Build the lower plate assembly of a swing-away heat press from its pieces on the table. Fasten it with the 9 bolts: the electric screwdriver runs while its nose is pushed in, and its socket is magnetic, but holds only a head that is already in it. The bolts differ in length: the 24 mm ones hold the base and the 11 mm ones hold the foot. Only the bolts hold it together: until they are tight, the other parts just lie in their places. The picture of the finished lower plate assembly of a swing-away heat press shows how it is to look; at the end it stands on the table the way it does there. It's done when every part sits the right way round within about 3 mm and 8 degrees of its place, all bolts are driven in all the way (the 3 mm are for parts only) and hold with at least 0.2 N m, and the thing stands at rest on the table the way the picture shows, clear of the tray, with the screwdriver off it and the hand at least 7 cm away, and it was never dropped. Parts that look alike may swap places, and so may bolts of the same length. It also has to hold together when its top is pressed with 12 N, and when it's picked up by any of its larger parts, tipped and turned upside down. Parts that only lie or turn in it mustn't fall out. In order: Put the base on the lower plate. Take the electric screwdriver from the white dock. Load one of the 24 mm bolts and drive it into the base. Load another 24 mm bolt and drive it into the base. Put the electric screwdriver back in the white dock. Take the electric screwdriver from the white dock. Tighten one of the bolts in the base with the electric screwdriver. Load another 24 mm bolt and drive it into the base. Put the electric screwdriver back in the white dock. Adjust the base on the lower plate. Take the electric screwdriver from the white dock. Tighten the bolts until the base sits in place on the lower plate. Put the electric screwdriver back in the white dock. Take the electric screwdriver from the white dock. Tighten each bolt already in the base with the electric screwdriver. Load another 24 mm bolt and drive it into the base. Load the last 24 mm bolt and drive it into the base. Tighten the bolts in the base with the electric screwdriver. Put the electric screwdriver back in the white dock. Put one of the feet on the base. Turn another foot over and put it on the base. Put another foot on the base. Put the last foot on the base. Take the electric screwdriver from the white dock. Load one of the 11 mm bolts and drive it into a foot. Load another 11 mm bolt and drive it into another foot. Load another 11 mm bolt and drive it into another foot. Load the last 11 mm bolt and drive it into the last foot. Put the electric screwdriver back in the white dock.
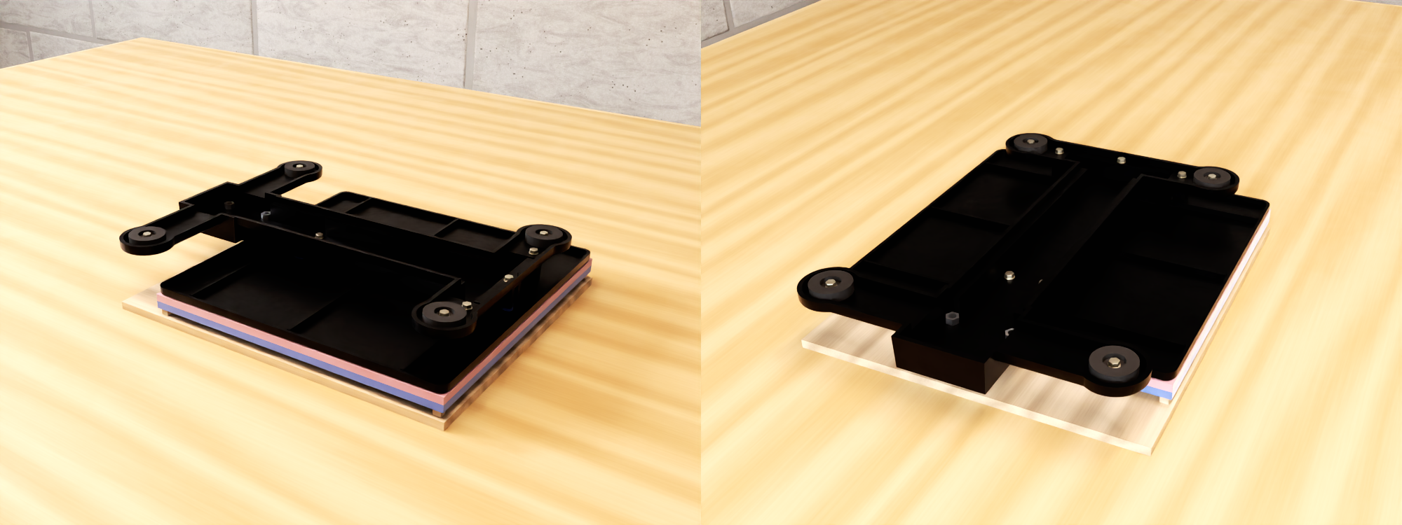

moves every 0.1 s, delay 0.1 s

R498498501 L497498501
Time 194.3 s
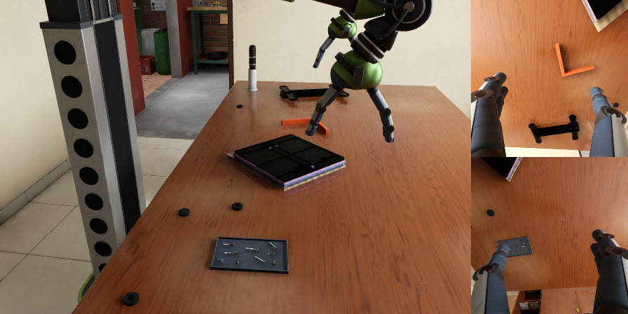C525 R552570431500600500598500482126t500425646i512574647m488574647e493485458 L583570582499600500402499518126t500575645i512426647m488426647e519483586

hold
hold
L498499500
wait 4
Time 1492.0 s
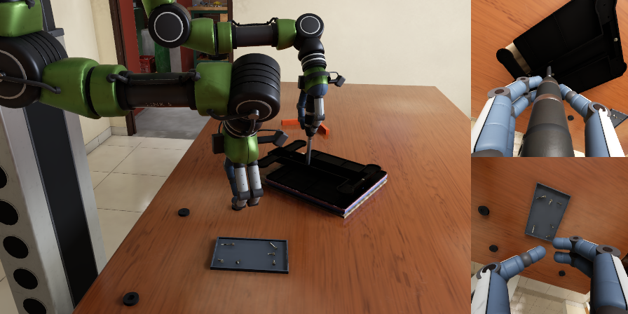C525 R498593404500600500532500405009t500486630i512513631m488513631e418530397 L545591493497600499524500403020t500519645i512481646m488484645e457528506

hold
hold
L498503499
hold
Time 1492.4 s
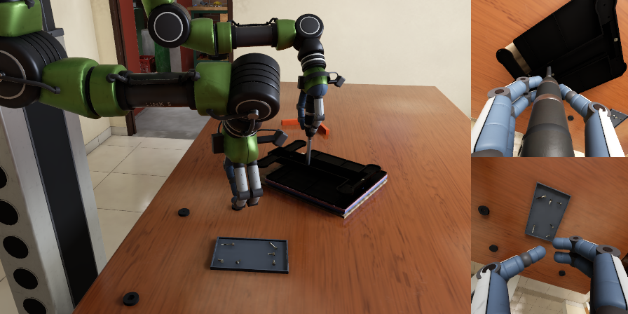C525 R498593404500600500533500405009t500486630i512513631m488513631e418530397 L545591493497600499524500403020t500519645i512481646m488484645e457528506

hold
L498503500
hold
L498503500
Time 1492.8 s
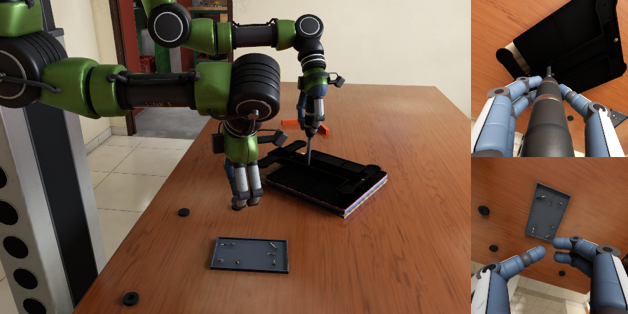C525 R498593404500600500533500405009t500486630i512513631m488513631e418530397 L545591493497600499524500403020t500519645i512481646m488484645e456528506

hold
hold
hold
hold
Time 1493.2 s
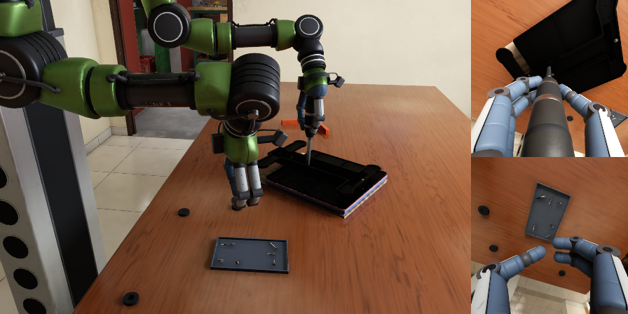C525 R498593404500600500532500405009t500486630i512513631m488513631e418530397 L545591493497600499525500403020t500519645i512481646m488484645e456528506

hold
hold
hold
hold
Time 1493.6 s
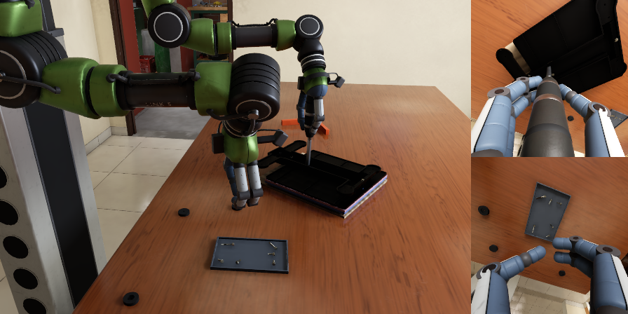C525 R498593404500600500532500405009t500486630i512513631m488513631e418530397 L545591493497600499524500403020t500519645i512481646m488484645e456528506

hold
hold
hold
hold
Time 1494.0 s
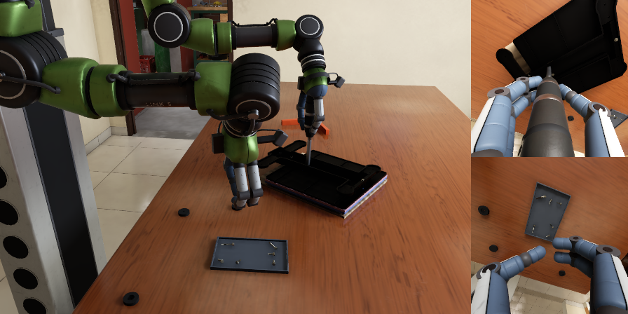C525 R498593404500600500532500405009t500486630i512513631m488513631e418530397 L545591493497600499524500403020t500519645i512481646m488484645e457528506

hold
hold
hold
hold
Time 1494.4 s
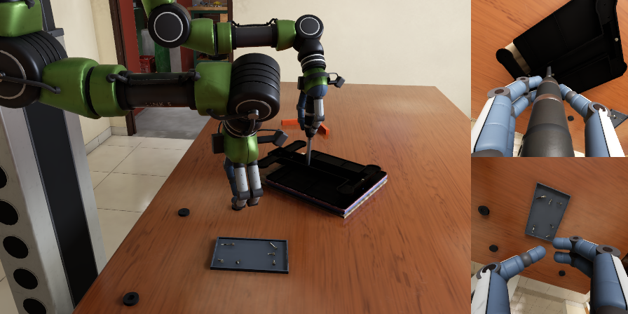C525 R498593404500600500532500405009t500486630i512513631m488513631e418530397 L545591493497600499524500403020t500519645i512481646m488484645e457528506

hold
hold
hold
hold
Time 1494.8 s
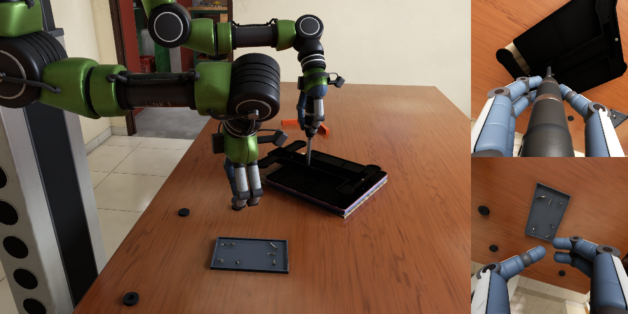C525 R498593404500600500532500405009t500486630i512513631m488513631e418530397 L545591493497600499524500403020t500519645i512481646m488484645e457528506

L498501500
L498500500
L498495499
L498490499
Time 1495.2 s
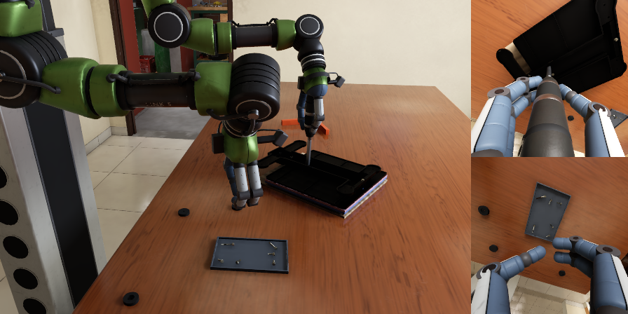C525 R498593404500600500532500405009t500486630i512513631m488513631e418530397 L545591493497600499524500403020t500519645i512481646m488484645e457528506

L498482499
L498474498
L496470493
L494473487
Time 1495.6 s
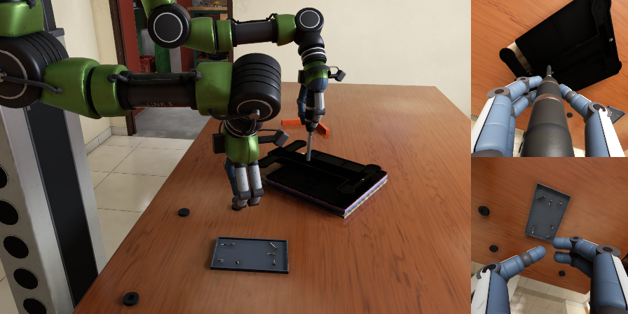C525 R498593404500600500532500405009t500486630i512513631m488513631e418530397 L545585492497600499524500403020t500519645i512481646m488484645e456528506

L494480483
L495488482
L496494486
hold
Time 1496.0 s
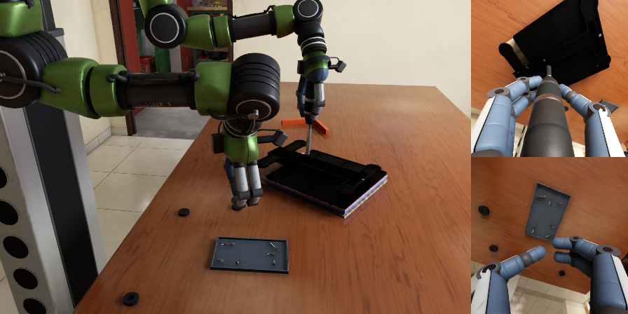C525 R498593404500600500532500405009t500486630i512513631m488513631e418530397 L543580487497600499524500403020t500519645i512481646m488484645e455528505

hold
hold
L499498500
hold
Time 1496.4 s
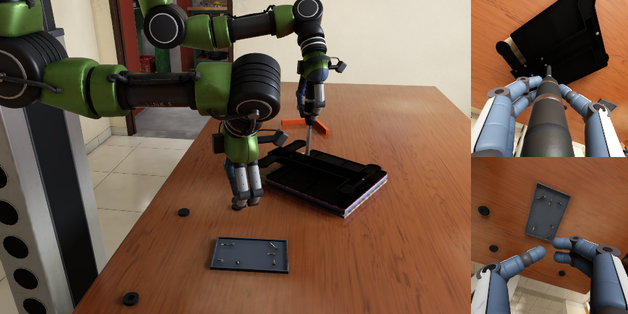C525 R498593404500600500532500405009t500486630i512513631m488513631e418530397 L543580486497600499524500403020t500519645i512481646m488484645e454528505

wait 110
L499498500
R498501500500503500500 L499496500
R498503501500506500500 L499493500
R497507502500513499500 L497487498498499498500
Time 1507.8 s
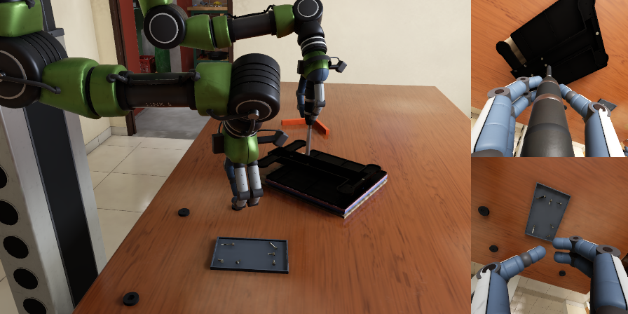C525 R498593404500600500530500405009t500486630i512513631m488513631e418530397 L543580486497600499524500403020t500519645i512481646m488484645e454528505

R496510503499519499500 L494482494495498496500
R494515503499525499500 L488476487488495493500
R493519504500529500500 L483472480481492490500
R493522503500529500500 L475470471473488487500
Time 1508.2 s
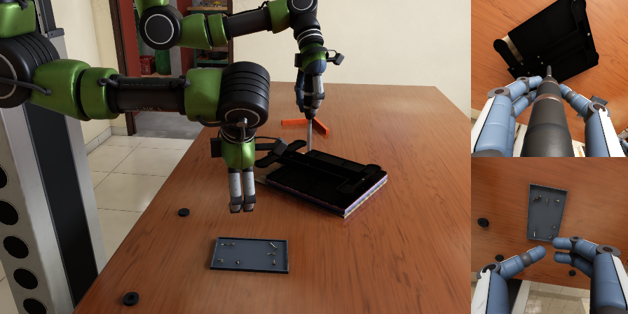C525 R497597405500600499508499400009t500486630i512513631m488513631e413530397 L541574483503599489527489404020t500519645i512481646m488484645e448529505

R494524503501526500500 L470469464466485486500
R496522502501519499500 L466470459461482487500
R497520501501513499500 L465470457459481489500
R498516500 L468473461463482493500
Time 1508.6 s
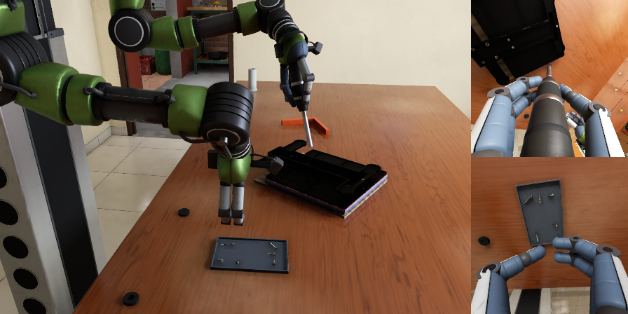C525 R496604405500600500484500401009t500486630i512513631m488513631e409530398 L532565470522587456538451422020t500519645i512481646m488484645e427530505

R498511500 L472476466468484496500
R499507500 L479482475476488499500
L485488482483492500500
L491493490490495500500
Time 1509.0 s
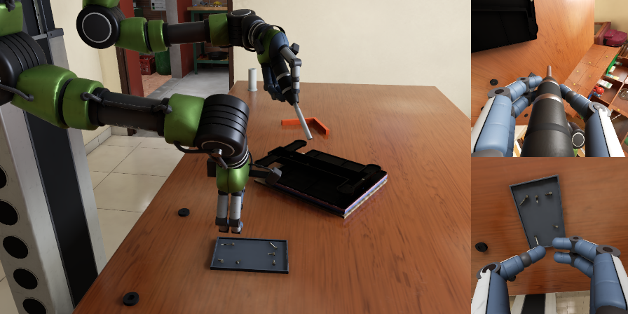C525 R496607405500600500481500402009t500486630i512513631m488513631e409530398 L525558460532570436546429446020t500519645i512481646m488484645e413527505

hold
hold
L498498500499500500500
hold
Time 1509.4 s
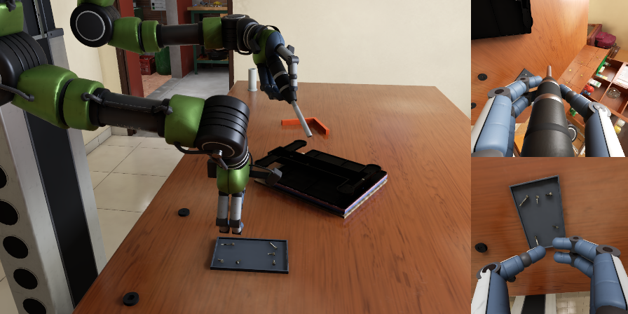C525 R496607405500600500481500402009t500486630i512513631m488513631e409530398 L525557459534567434547427450020t500519645i512481646m488484645e411527506

hold
hold
hold
hold
hold
hold
hold
hold
hold
hold
hold
Lm500522489
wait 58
R499500501500501501500
R498501503499504502500
R497503505499509504500
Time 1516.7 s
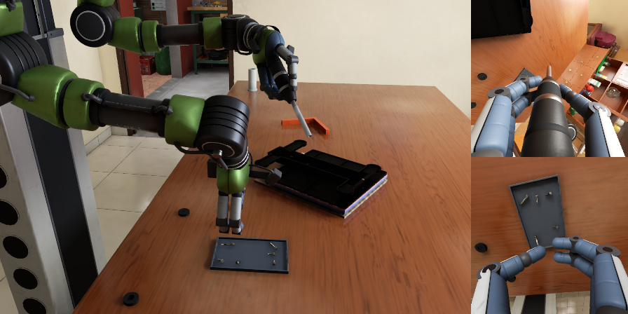C525 R496608406499600500480500402009t500486630i512513631m488513631e409530398 L524557459534567434547427450020t500519645i512481646m488484645e411527505

R496506509499515506500
R494509512499522508500t500501500i500499500m500499500
R493512516499529511500
R492514518500533512500t500502499i500499499m500499499
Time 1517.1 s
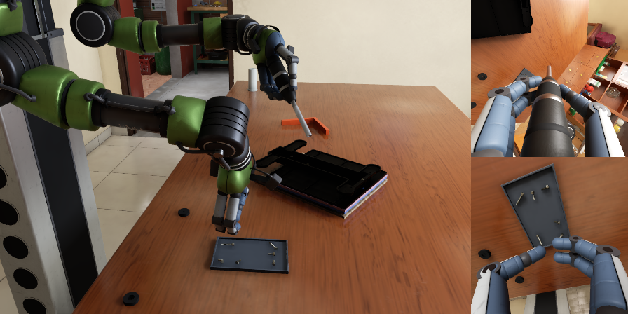C525 R494610409491600499461496408008t500487630i512512631m488512631e409530397 L524557459534567434547427450020t500519645i512481646m488484645e411527505

R492516518501534511500t500501500i500499500m500499500
R493517516501531509500
R494519512501525507500
R495519509501518504500
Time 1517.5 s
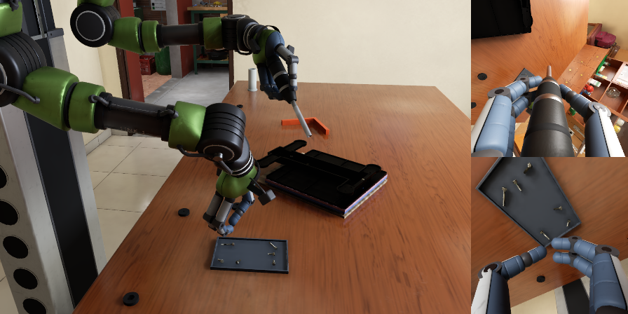C525 R492615414480598505433490426007t500488630i512511631m488511631e410530397 L524557459534567434547427450020t500519645i512481646m488484645e411527505

R496518505501511502500
R497515503
R498512501
R499508501500501500500
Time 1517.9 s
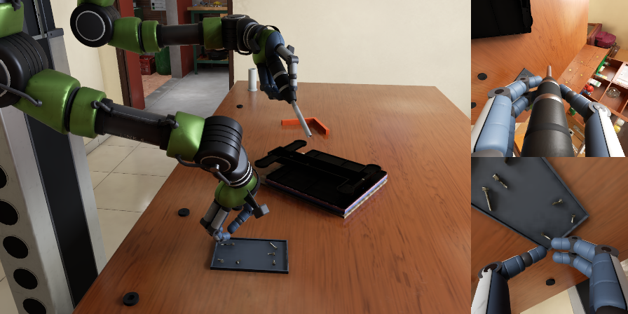C525 R491621415479597507427489433006t500488630i512511631m488511631e411530397 L524557459534567434547427450020t500519645i512481646m488484645e411527505

hold
hold
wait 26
R499500500
R500503499500501500500
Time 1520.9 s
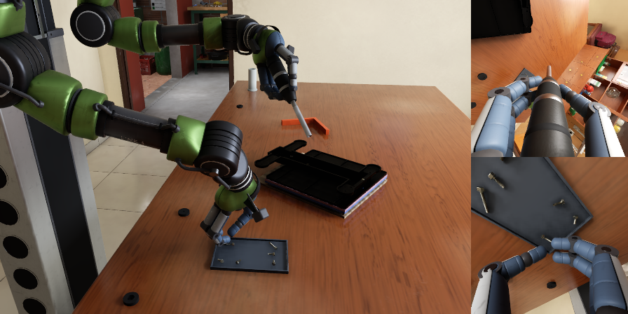C525 R491622415479597507427489433006t500488630i512511631m488511631e411530397 L524557459534567434547427450020t500519645i512481646m488484645e411527505

R500505499500502500500
R500507499
R500507500500502500500
R499506500
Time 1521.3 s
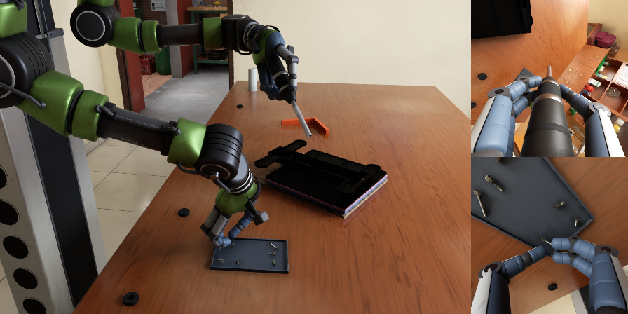C525 R491624415479597508426489434006t500488630i512511631m488511631e412530397 L524557459534567434547427450020t500519645i512481646m488484645e411527505

R499504500
R499503500
R499503500
hold
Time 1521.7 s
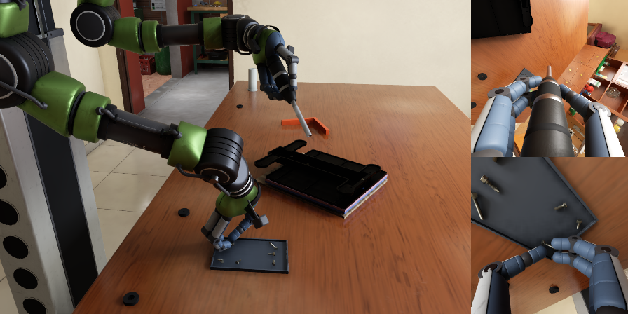C525 R491625415479597508425489435006t500488630i512511631m488511631e413530397 L524557459534567434547427450020t500519645i512481646m488484645e411527505

R499502500
R499502500
R499503500
R498503500
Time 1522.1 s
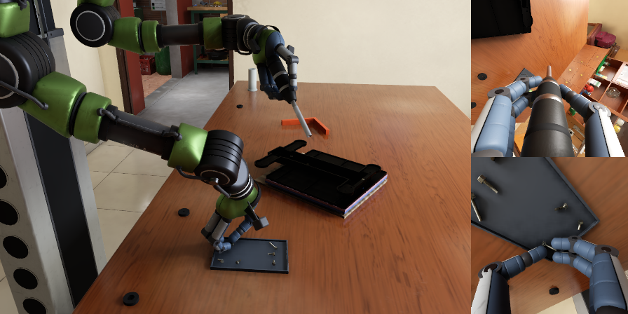C525 R491626415479597508425489435006t500488629i512511631m488511631e413530397 L524557459534567434547427450020t500519645i512481646m488484645e411527505

R499499500
hold
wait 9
Ri500499500m500499500
R498500500t500505500i500495500m500495500
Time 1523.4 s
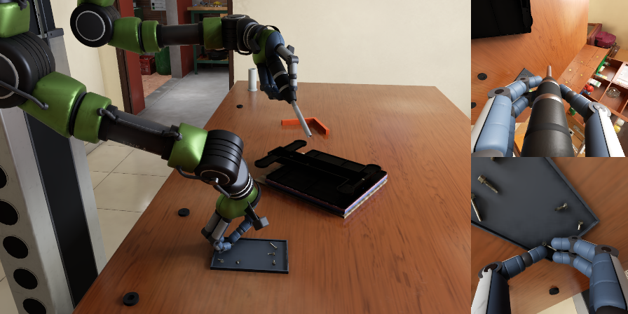C525 R491626415479597508425489435006t500488629i512511631m488511631e413530397 L524557459534567434547427450020t500519645i512481646m488484645e411527505

hold
Rt500505500i500495500m500495500
R499500500t500501499i500499499m500499499
Rt500503498i500497499m500498499
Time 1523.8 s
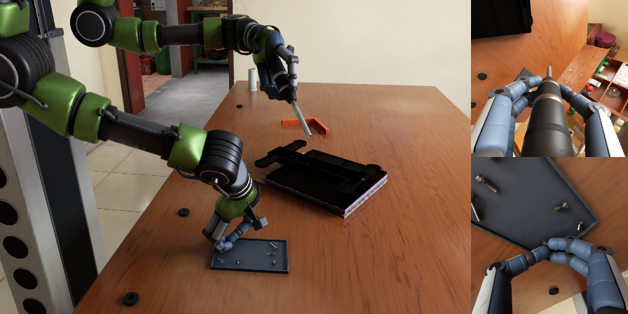C525 R491626415479597508425489435000t500493629i512506631m488506631e413530397 L524557459534567434547427450020t500519645i512481646m488484645e411527505

R499501500t500505497i500496498m500496498
hold
hold
Rm500497499
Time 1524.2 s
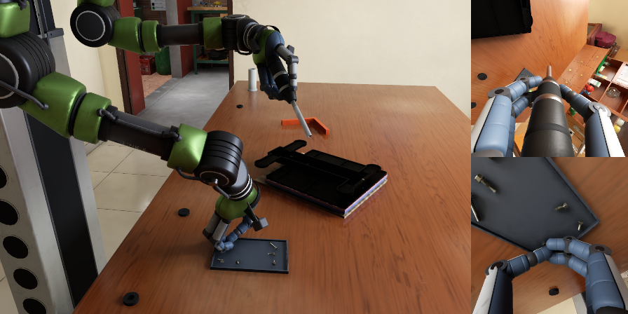C525 R491626415479597508425489435000t500496628i512505630m488504629e413530397 L524557459534567434547427450020t500519645i512481646m488484645e411527505

Rt500503499i500497499
R499499500
R499498500
R499495500
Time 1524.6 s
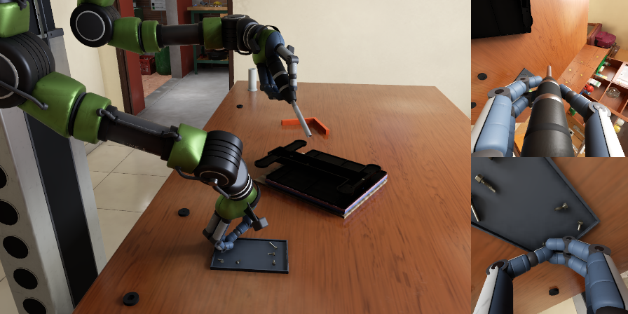C525 R491626415479597508425489435000t500497628i512504630m488504630e413530397 L524557459534567434547427450020t500519645i512481646m488484645e411527505

R499493500t500501499m500498499
R499490500
R499488500
R499486500
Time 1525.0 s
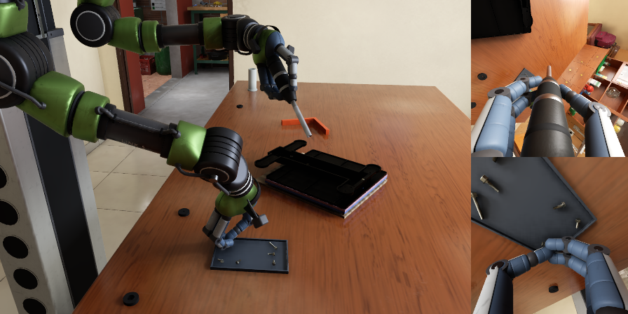C525 R491624415479597508425489435000t500496628i512503630m488504630e412530397 L524557459533567434547427450020t500519645i512481646m488484645e411527505

R500486500t500502500
R500489500
R499493500
hold
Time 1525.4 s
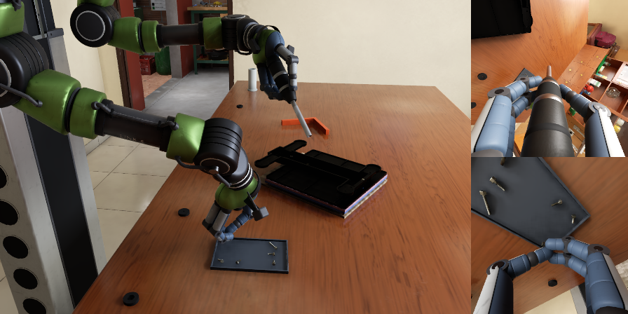C525 R491620415479597508425489435000t500497628i512503630m488504630e411530397 L524557459534567434547427450020t500519645i512481646m488484645e411527505

hold
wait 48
R499498500
R499496500
R500493500500499499500
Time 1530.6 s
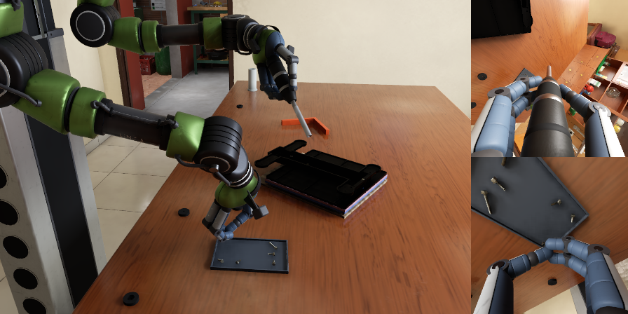C525 R491620415479597508425489435000t500497628i512503630m488504630e410530397 L524557459534567434547427450020t500519645i512481646m488484645e411527505

R502489501500496497500
R505486502500490495500
R509483503500484492500
R514482503500478489500
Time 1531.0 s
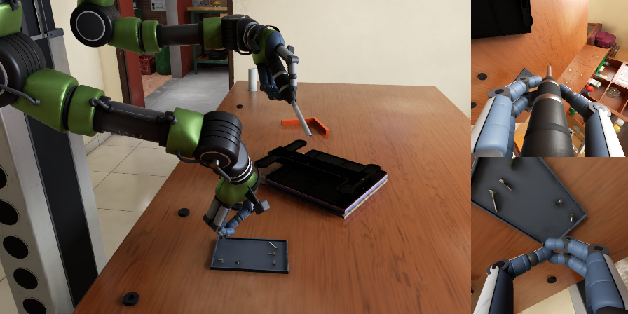C525 R492617415482598507428491431000t500497628i512503630m488504630e409530397 L524557459534567434547427450020t500519645i512481646m488484645e411527505

R518483504501472485500
R521485505502467481500
R523486505502465478500
R524486505503465476500
